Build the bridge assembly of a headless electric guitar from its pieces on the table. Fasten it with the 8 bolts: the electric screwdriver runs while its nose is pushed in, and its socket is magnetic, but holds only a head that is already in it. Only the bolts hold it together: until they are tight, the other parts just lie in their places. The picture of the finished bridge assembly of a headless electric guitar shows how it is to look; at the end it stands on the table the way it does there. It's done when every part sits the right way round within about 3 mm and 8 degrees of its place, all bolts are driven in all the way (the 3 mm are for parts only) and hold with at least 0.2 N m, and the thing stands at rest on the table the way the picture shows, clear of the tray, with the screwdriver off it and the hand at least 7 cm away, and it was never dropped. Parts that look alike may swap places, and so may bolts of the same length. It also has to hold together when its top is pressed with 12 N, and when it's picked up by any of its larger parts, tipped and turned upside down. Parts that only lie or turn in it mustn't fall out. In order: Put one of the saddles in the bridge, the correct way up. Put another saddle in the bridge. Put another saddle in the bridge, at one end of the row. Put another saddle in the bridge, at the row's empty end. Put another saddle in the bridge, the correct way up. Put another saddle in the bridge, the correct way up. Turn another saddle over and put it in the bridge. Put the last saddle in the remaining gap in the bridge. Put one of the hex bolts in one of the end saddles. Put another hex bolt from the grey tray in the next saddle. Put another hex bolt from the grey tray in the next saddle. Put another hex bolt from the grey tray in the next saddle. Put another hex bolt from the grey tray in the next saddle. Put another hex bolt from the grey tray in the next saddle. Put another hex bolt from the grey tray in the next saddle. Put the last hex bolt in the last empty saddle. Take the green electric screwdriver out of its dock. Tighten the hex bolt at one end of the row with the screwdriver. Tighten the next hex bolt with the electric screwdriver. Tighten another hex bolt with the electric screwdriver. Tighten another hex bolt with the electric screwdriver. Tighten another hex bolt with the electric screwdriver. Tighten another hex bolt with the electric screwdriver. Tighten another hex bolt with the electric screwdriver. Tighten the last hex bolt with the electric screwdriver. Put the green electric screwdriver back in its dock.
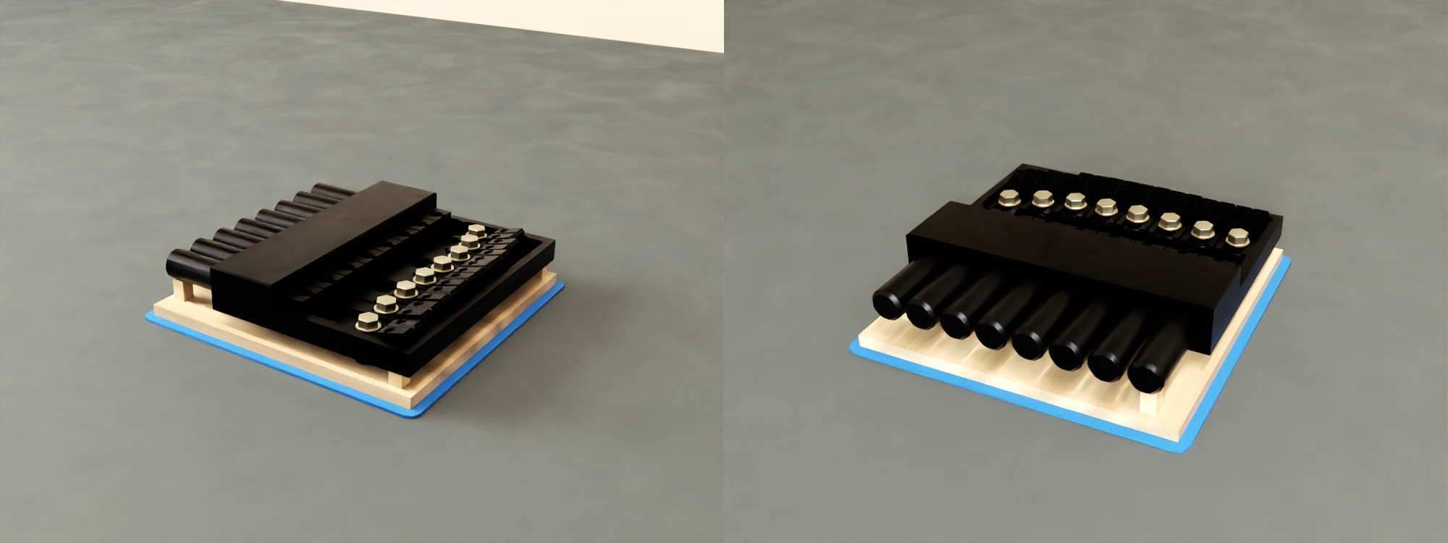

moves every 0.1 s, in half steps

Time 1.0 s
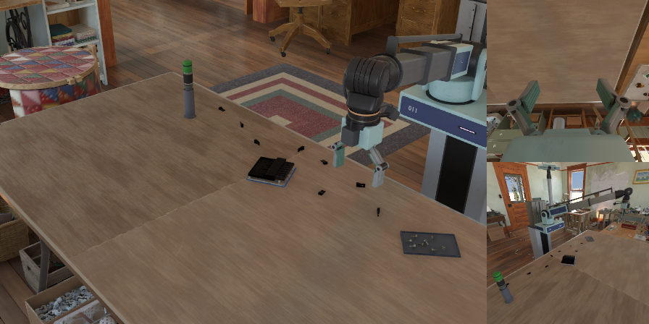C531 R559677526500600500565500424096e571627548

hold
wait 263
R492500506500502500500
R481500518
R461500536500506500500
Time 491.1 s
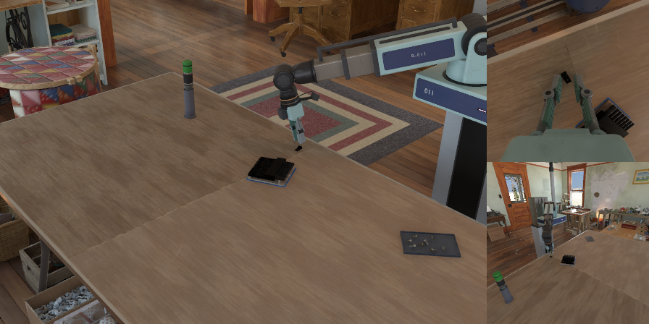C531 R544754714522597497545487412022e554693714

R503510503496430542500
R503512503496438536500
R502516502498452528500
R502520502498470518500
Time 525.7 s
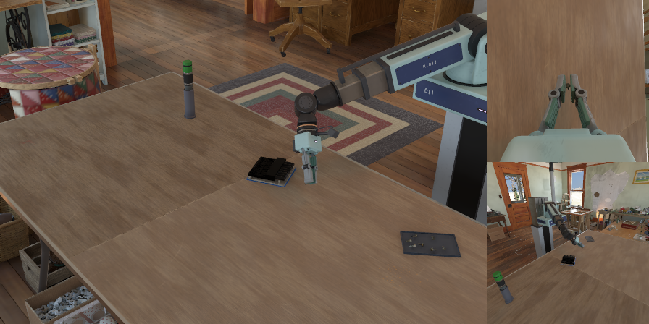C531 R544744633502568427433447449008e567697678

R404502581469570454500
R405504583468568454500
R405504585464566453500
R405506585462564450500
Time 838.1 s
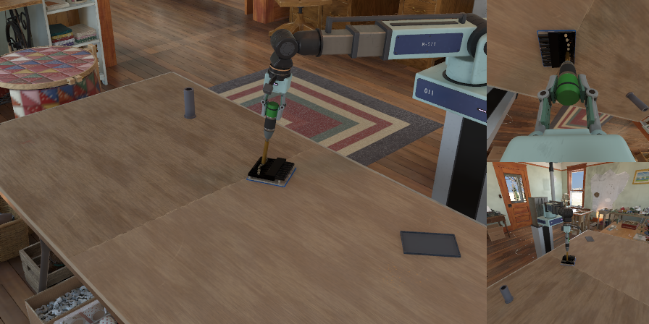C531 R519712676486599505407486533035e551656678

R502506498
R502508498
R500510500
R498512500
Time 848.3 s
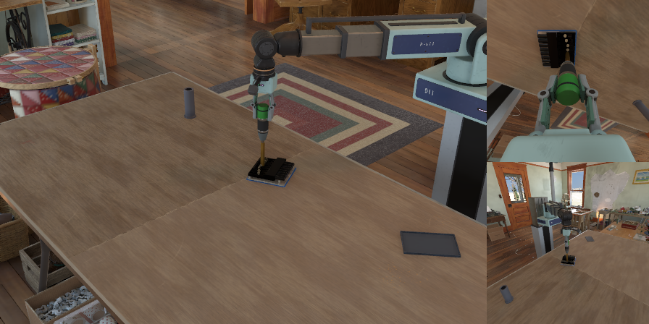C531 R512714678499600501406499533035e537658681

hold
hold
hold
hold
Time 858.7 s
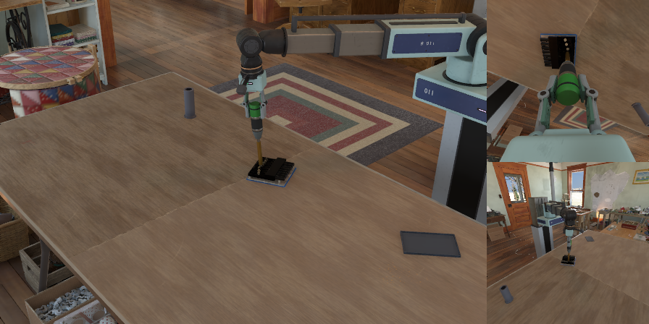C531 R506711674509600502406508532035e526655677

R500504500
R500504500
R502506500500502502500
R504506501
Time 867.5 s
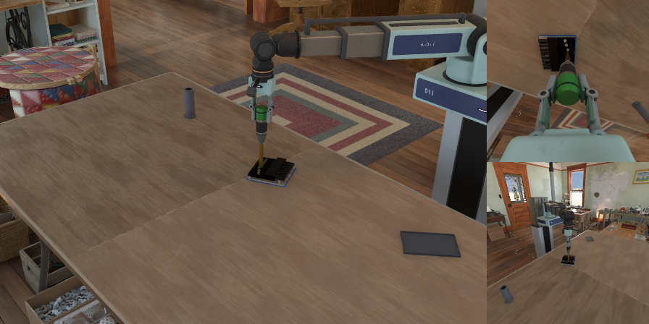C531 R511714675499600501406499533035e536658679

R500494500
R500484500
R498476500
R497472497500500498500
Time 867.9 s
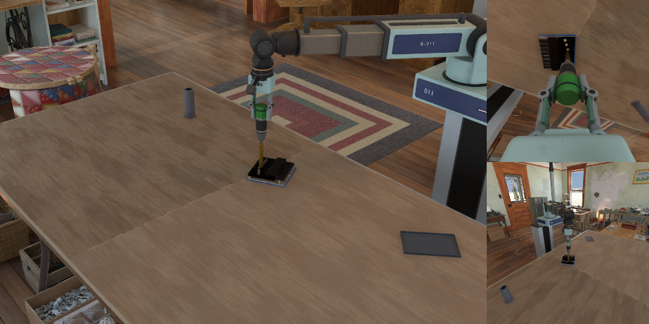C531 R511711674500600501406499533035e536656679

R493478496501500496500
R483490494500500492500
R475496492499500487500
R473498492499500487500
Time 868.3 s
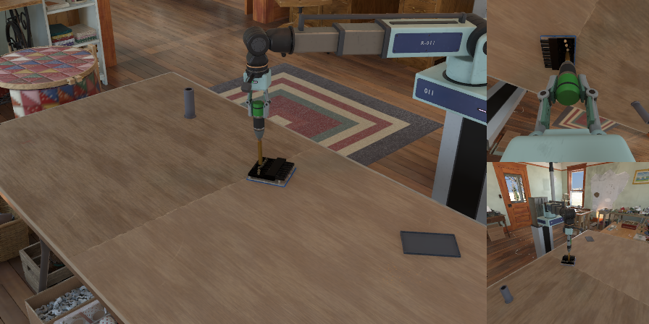C531 R508710673505600501406504533035e531654678

R475500492500500490500
R483500494500500492500
hold
hold
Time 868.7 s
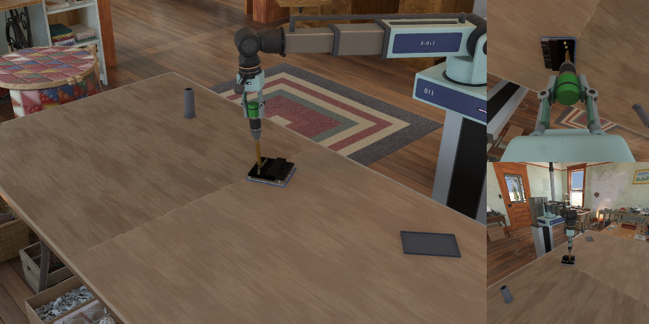C531 R505710672509600501406509533035e525654677

hold
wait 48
R498500498
R497500495498498500500
R497502495
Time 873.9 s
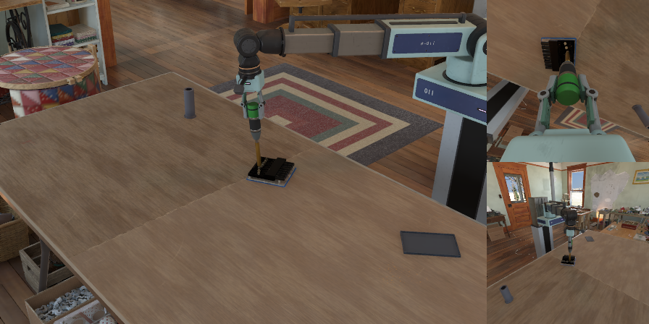C531 R505710672509600500406509532035e524655677

R497502497
R498502500
R500502500
R500504500
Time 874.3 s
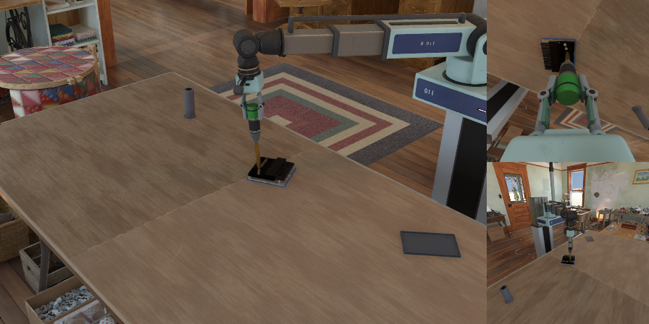C531 R504711672510600500406509532035e524655677

R500504500
R500504498
R500504498502502500500
R502506498
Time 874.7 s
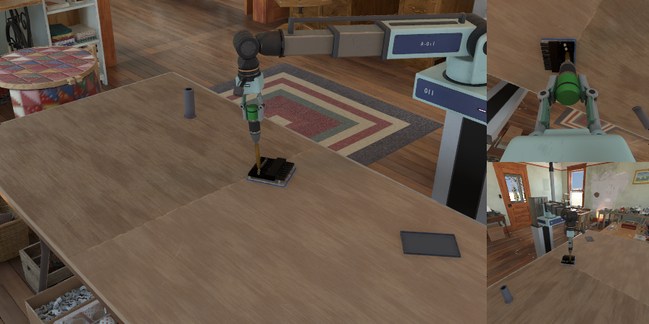C531 R504712672509600500406509532035e524656676

R502508498
R502508500
R502510500
R504508499500500502500
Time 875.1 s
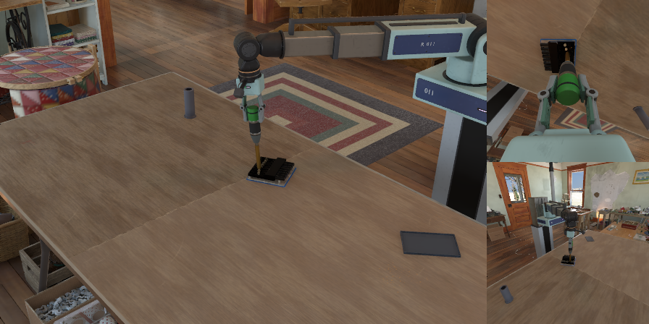C531 R505713671509600500406509533035e524657676

R508506500501500504500
R513504499500500508500
R515506499500500508500
R514506501500500508500
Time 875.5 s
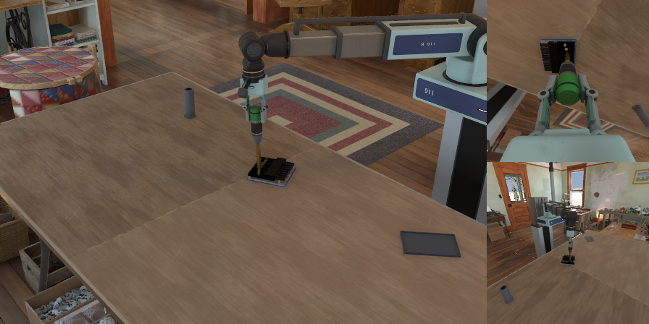C531 R506713671506600501406505533035e528657676

R512506501500500508500
R512506501500500508500
R512506501500500508500
R510506500
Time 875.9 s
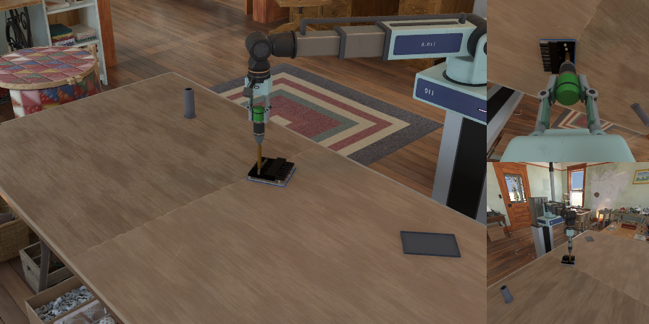C531 R509713671501600501405500532035e532657676

hold
R502506500500502502500
hold
R500508500
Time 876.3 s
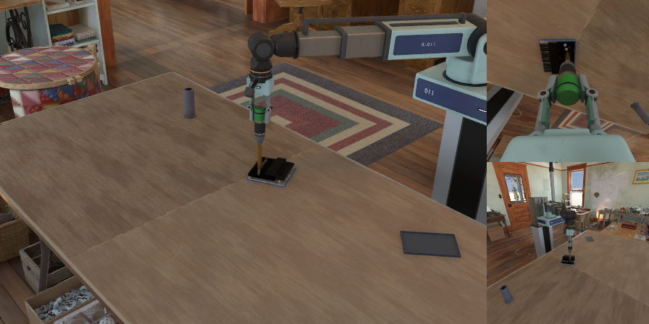C531 R510713671500600501406499533035e534657676

R500508500500500500500
hold
R500508500
hold
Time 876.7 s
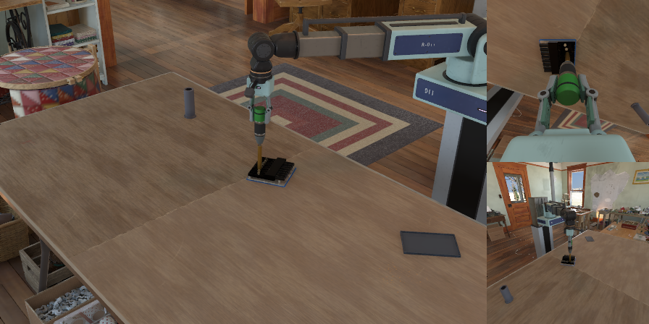C531 R510713671499600501406499533035e534657676

hold
R500508500
hold
R500508500
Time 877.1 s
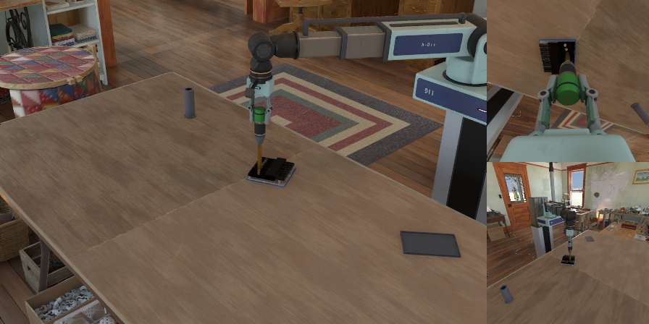C531 R510714671499600501406499533035e534657676

R500508500
hold
R500508500
hold
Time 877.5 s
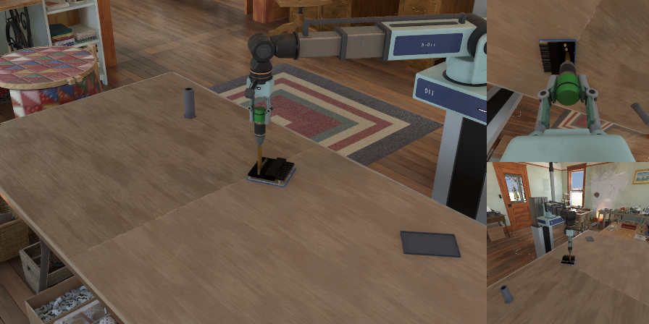C531 R510714671499600501406499533035e534658676

R500508500
hold
hold
hold
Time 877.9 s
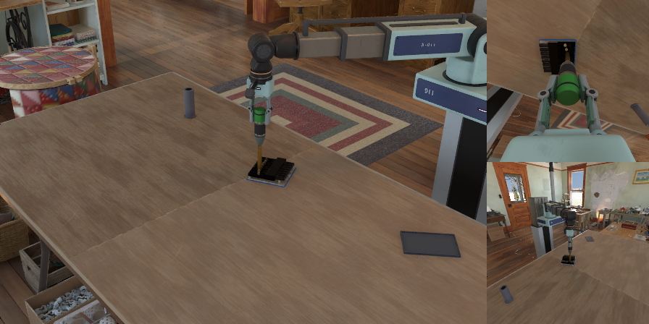C531 R510714671499600501405499532035e534658676

hold
hold
hold
hold
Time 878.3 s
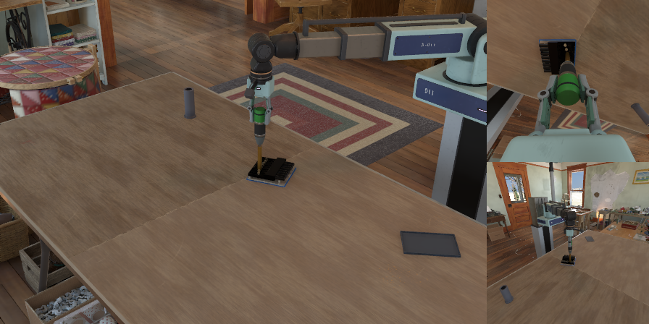C531 R510714671499600501406499533035e534658676

hold
hold
hold
hold
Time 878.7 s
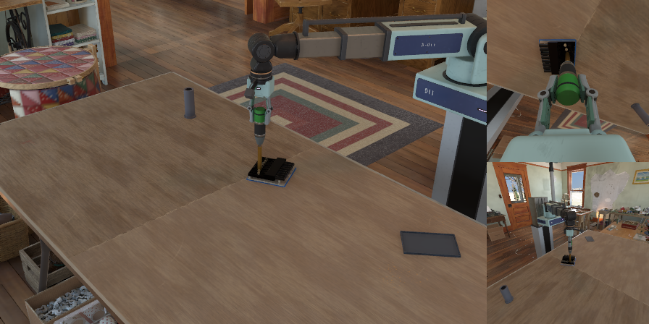C531 R510714671499600501406499533035e534658676

hold
hold
hold
hold
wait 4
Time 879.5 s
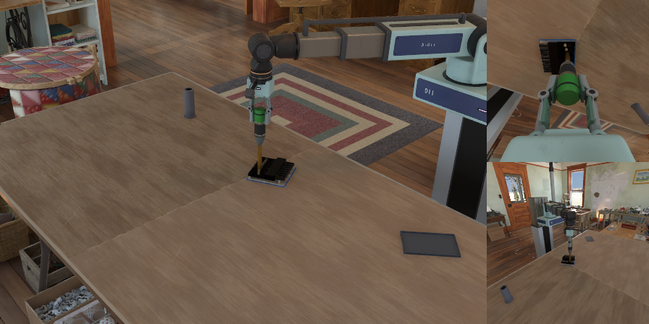C531 R510714671499600501406499533035e534658676

hold
hold
hold
hold
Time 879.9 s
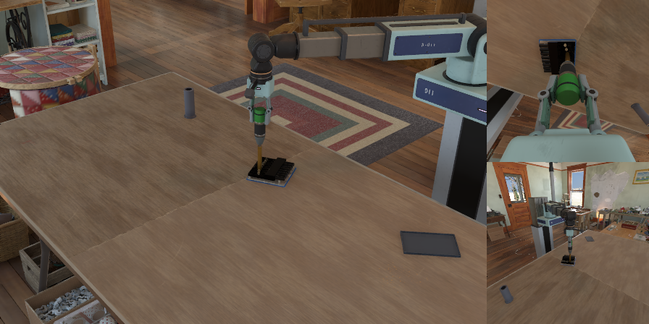C531 R510714671499600501406499533035e534658676

hold
hold
hold
hold
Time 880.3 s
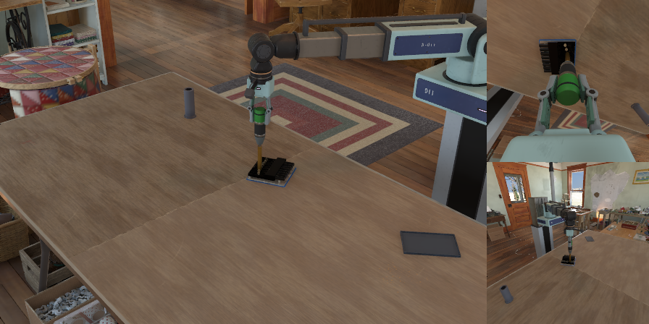C531 R510714671499600501406499533035e534658676

hold
hold
hold
hold
hold
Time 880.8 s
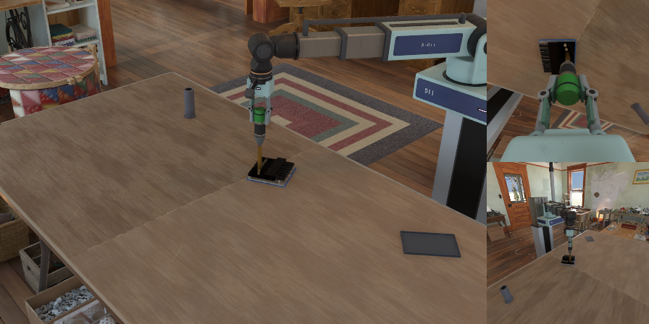C531 R510714671499600501406499533035e534658676

hold
hold
hold
hold
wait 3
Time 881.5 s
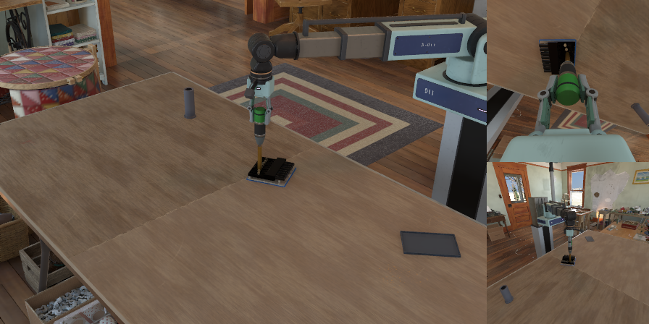C531 R510714671499600501406499533035e534658676

hold
hold
hold
hold
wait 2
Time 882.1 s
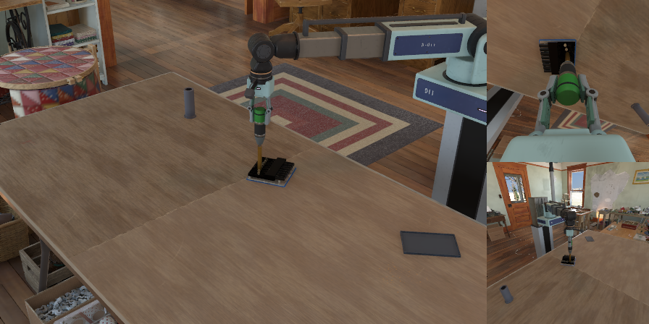C531 R510714671499600501406499533035e534658676

hold
hold
hold
hold
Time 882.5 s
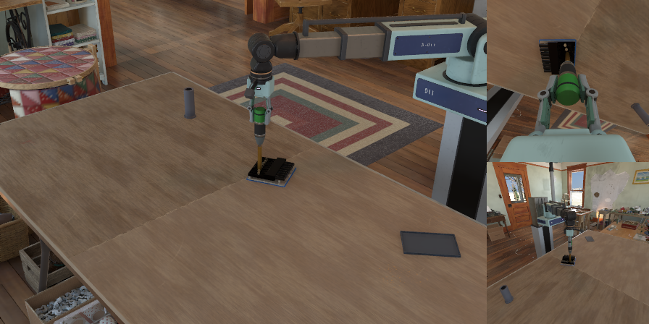C531 R510714671499600501406499533035e534658676

hold
hold
hold
hold
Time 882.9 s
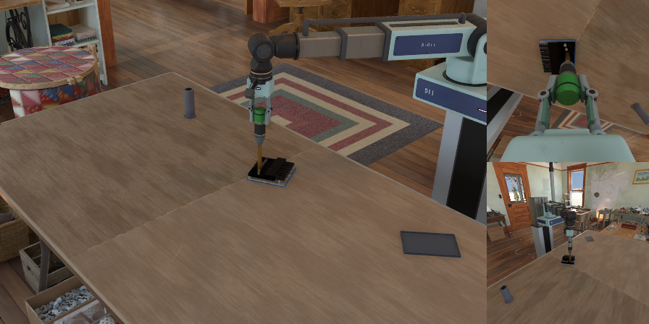C531 R510714671499600501406499533035e534658676

hold
hold
hold
hold
hold
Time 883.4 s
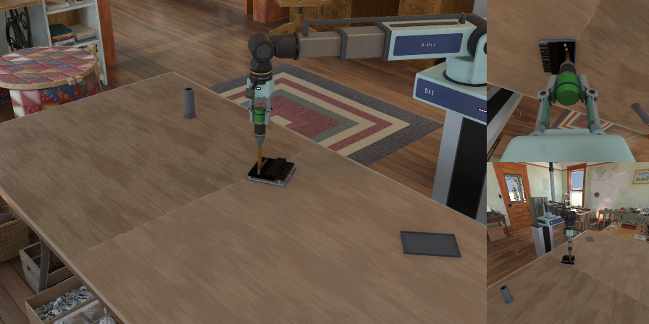C531 R510714671499600501406499533035e534658676

R500500500
R500492500
R500484498
R499478496502500500500
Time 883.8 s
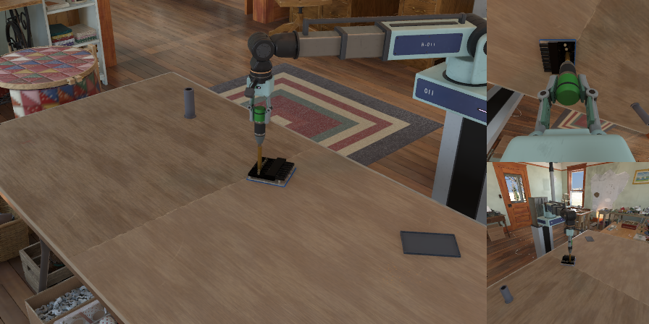C531 R509713671500600501406499533035e534657676

R500474490504500501500
R500478482508500502500
R501490469514500501500
R500496455518500500500
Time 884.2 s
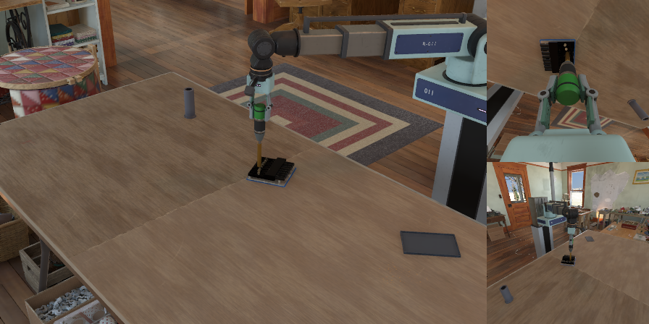C531 R509710668499600505406497533035e535654671

R500500453519500498500
R500502457516500500500
R500502473512500501500
hold
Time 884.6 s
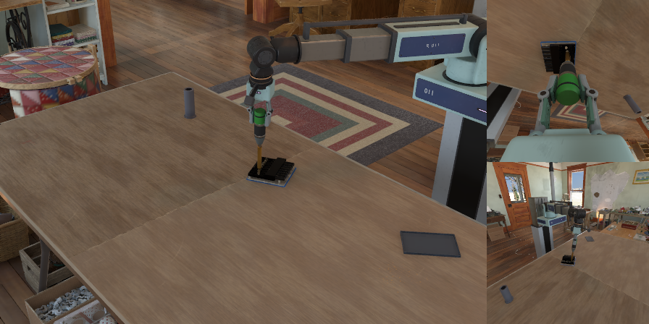C531 R509710661499599515406494532035e534655660

R501498496
hold
hold
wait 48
R501500496
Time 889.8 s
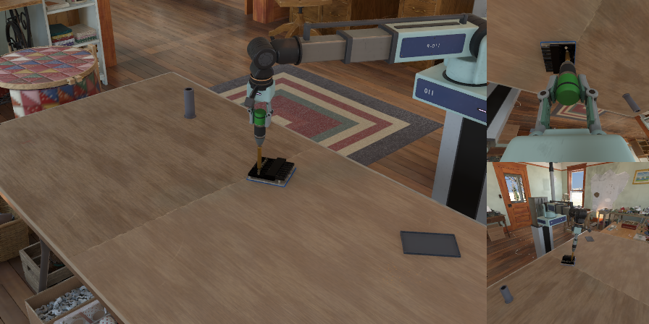C531 R509710661499599516406494532035e534655659

R501500494502500502500
R502502492
R501502494
R501502496
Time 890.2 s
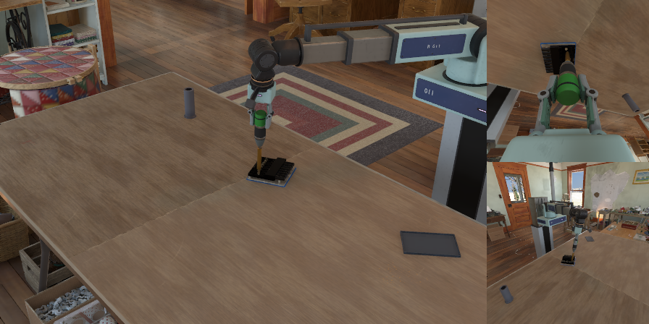C531 R510711660498599517406493532035e535656658

R500502498
R500504500
R500504500
R500506502
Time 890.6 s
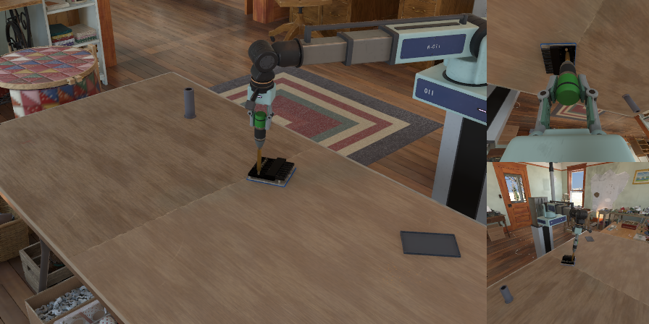C531 R510712660498599517406493532035e535657658

R497506503498500498500
R497506503
R497510503
R500512502
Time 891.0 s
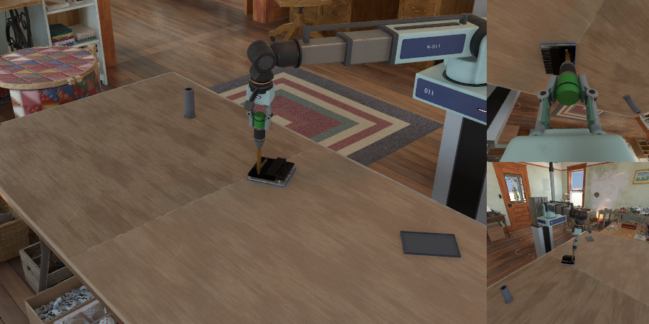C531 R509713660499599516406494532035e534657659

R500512502
R499508504498500500500
R498506508496500499500
R499504512492500500500
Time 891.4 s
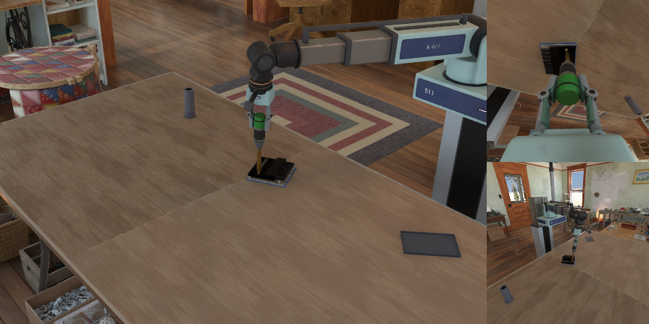C531 R509713661499599515406494532035e533658659

R499502514492500500500
R499504514492500500500
R499504514492500500500
R499504514492500500500
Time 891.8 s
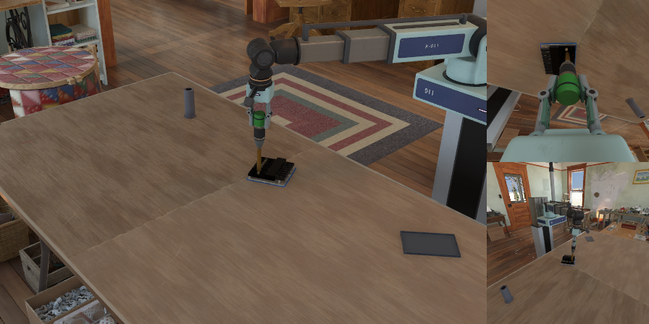C531 R509713663499599511406496533035e533657664

R499504514490500500500
R499504514492500500500
R499506514492500500500
R499506514492500500500
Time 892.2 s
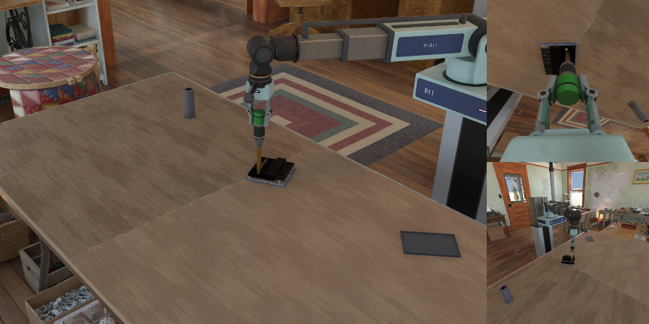C531 R509713666499600505406498533035e533657668

R499506514492500500500
R499506512492500500500
hold
R499506504
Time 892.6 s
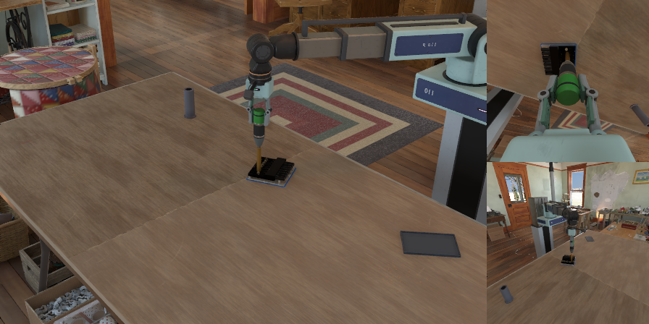C531 R509713668500600501406499533035e533657673

R500506502
hold
R500508500
hold
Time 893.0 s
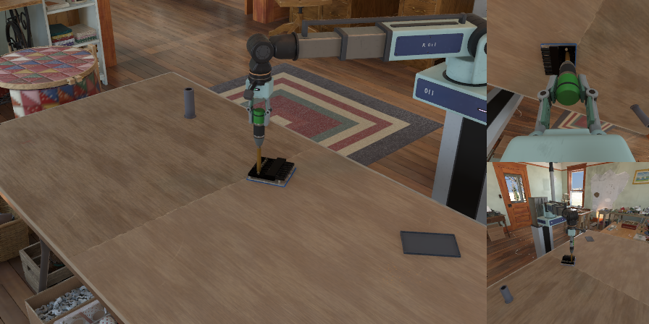C531 R509713668500600501406499533035e533657673

hold
R500508500
hold
hold
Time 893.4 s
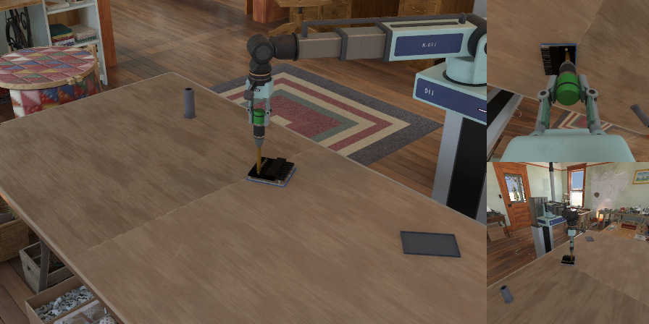C531 R509714668499600501406499533035e534658673

hold
hold
R500508500
hold
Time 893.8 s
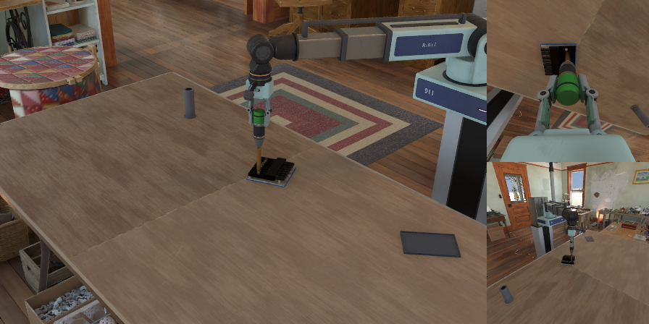C531 R509714668499600501406499533035e534658673

hold
hold
hold
hold
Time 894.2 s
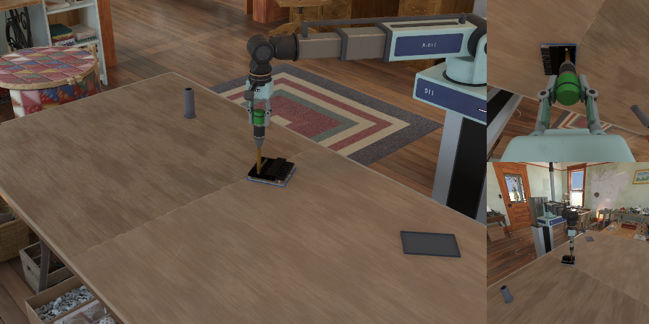C531 R509714668499600501405499533035e534658673

hold
hold
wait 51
R500502500
R500494500
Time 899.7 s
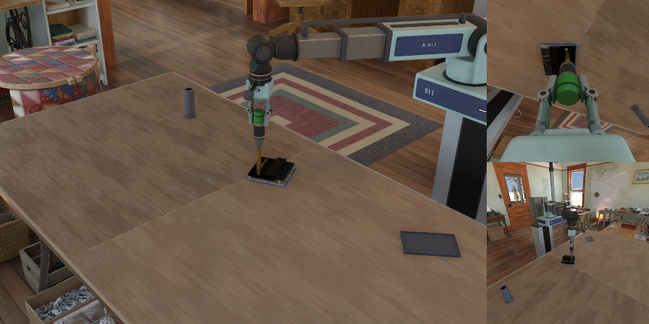C531 R509714668499600501406499533035e534658673

R500486500
R500480498
R499474496502500498500
R498478489504500499500
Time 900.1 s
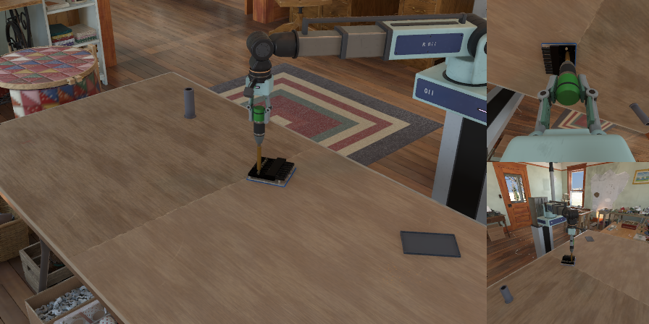C531 R509711668500600501406499533035e534656673

R492488482507500495500
R488496473510500494500
R485498468512500492500
R487500468512500492500
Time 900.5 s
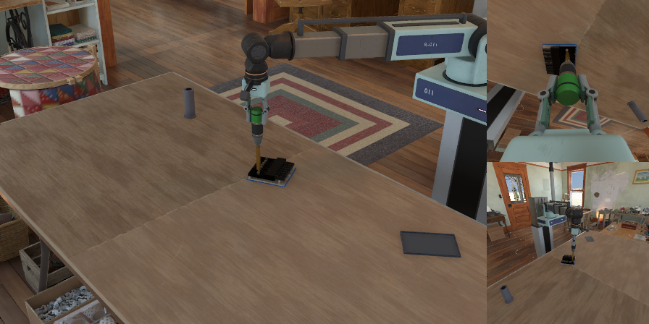C531 R507710663503600507406501533035e530655667

R491500475
hold
hold
hold
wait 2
